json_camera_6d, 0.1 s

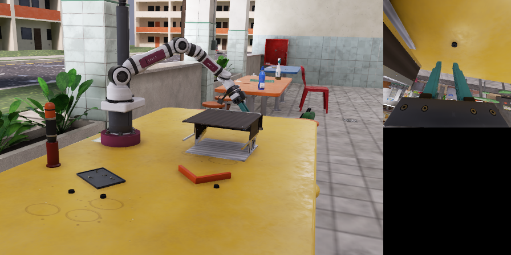R 280 -40 1681, 50 85 -16, 42 -8 91, 27. Camera 1193, 3 -97 -23
{"arm": {"position": [0.280, -0.040, 1.681], "rotation": [-0.757, 0.521, 0.395, 0.418, -0.080, 0.905], "gripper": 0.027}}

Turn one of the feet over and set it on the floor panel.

{"arm": {"position": [0.288, -0.010, 1.692], "rotation": [-0.692, 0.537, 0.483, 0.473, -0.169, 0.865], "gripper": 0.027}}
